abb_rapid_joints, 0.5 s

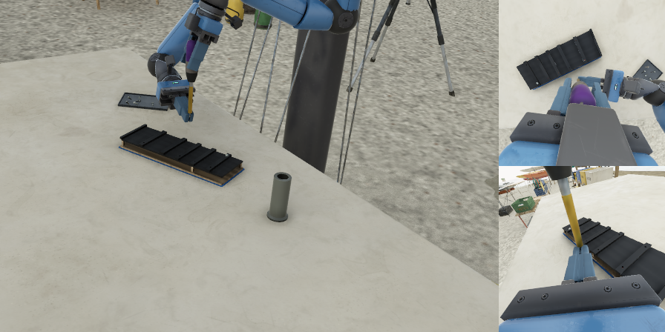R joints -13 6 46 91 -62 55, 413 65 74, 17 94 -29, 98 -18 0, 2. L joints -26 -9 120 -5 -91 12, 418 73 226, 34 -7 -94, -22 -98 -1, 38. Torso joints 816. Base. Camera 1222 1280 735, -57 -67 -48, -79 61 9
T_ROB_R: MoveAbsJ [-13.3,6.3,45.7,90.8,-61.6,55.1], vmax, fine, tool0;
T_ROB_R: g_MoveTo 1.6;
T_ROB_L: MoveAbsJ [-25.7,-8.8,119.8,-4.7,-91.2,12.0], vmax, fine, tool0;
T_ROB_L: g_MoveTo 37.6;
Set_torso [816.0];
Set_base [0.0,0.0,0.0];

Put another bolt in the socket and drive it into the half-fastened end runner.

T_ROB_R: MoveAbsJ [-13.4,6.2,45.8,90.8,-61.5,55.1], vmax, fine, tool0;
T_ROB_R: g_MoveTo 0.0;
T_ROB_L: MoveAbsJ [-23.3,-9.2,120.2,-0.3,-90.7,0.5], vmax, fine, tool0;
T_ROB_L: g_MoveTo 27.6;
Set_base [0.0,0.1,0.0];
